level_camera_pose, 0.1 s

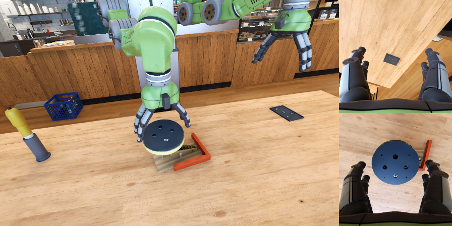R -41 284 379, -4 99 12, 93 -1 36, 126, tips 18 -74 147, 18 74 147, -18 74 147, -18 -74 147. L 361 167 547, 0 100 1, -59 0 81, 126, tips 18 74 147, 18 -74 147, -18 -74 147, -18 74 147. Base. Camera 437, -4 53 85, 100 7 0
R490571345496599512593499536126t500500500i500500500m500500500r500500500 L590542387500600501441500581126t500500500i500500500m500500500r500500500 B500500500

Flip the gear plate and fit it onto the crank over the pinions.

R490574345 Li500501500m500501500r500499500
